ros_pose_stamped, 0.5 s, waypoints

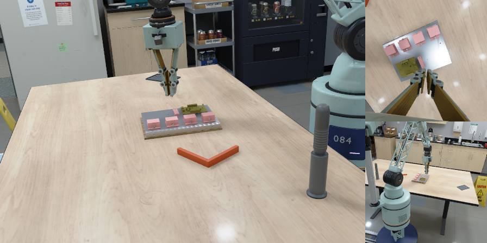R 256 -608 110, -7 0 -100, 9 -100 -1, 6. Base. Camera 1488 57 550, -83 -42 -38, -43 90 -6
pose: {position: {x: 0.2562, y: -0.6082, z: 0.1097}, orientation: {x: -0.998, y: -0.046, z: 0.033, w: 0.003}}
gripper: {position: 0.0057}
base: {forward: 0.0000, left: 0.0000, turn_left: 0.000}

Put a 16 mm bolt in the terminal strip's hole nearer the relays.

pose: {position: {x: 0.3124, y: -0.5664, z: 0.0756}, orientation: {x: -0.991, y: -0.075, z: 0.108, w: 0.004}}
gripper: {position: 0.0000}
base: {forward: 0.0001, left: 0.0001, turn_left: 0.000}
